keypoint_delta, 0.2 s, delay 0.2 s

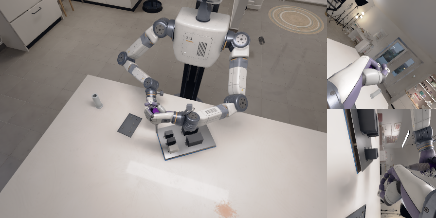R -67 938 549, -44 64 -63, 64 -27 -72, 0, tips 18 41 106, 19 54 107, 7 44 67, -10 42 60, -22 41 53. L -66 690 499, -68 -7 73, 72 10 69, 0, tips 42 -65 100, 20 -38 75, 5 -38 74, -10 -36 73, -25 -39 72. Base. Camera 1784, 2 83 56, 100 -2 0

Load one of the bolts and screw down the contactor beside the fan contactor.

R496505518504462463518463465t500502500i500497498m500500500r500500500l500500500 L500499500500501500500501500t492500502i500496478m501497477r500494473l502499473 B500500500
